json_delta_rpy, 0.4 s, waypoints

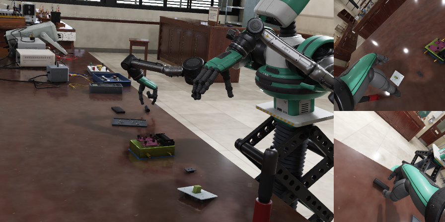R 441 -498 46, -1 -2 -100, -99 12 1, 21, tips 15 21 124, 15 72 125, 7 43 74, -10 40 66, -21 39 59. L 519 295 276, 0 0 -100, -100 0 0, 96, tips 15 12 123, 21 -106 124, 4 -106 125, -13 -107 122, -28 -104 102. Base. Camera 1100 1374 540, -36 -89 -26, -93 36 8

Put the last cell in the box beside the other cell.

{"right": {"position": {"x": 0.9, "y": 3.8, "z": -7.9}, "rotation": {"roll": 1.2, "pitch": -1.0, "yaw": -4.2}, "grip": 0.23, "thumb": {"thumb_x": 0.1, "thumb_y": -0.4, "thumb_z": 0.1}, "index": {"index_x": 0.1, "index_y": 0.5, "index_z": -0.2}, "middle": {"middle_x": 0.0, "middle_y": 0.0, "middle_z": 0.1}, "ring": {"ring_x": 0.0, "ring_y": 0.0, "ring_z": 0.2}, "little": {"little_x": 0.0, "little_y": -0.2, "little_z": 0.4}}, "left": {"position": {"x": 0.1, "y": 0.1, "z": 0.4}, "rotation": {"roll": 0.0, "pitch": -0.1, "yaw": -0.1}}, "base": {"forward": 0.0, "left": -0.1, "turn_left": 0.0}}
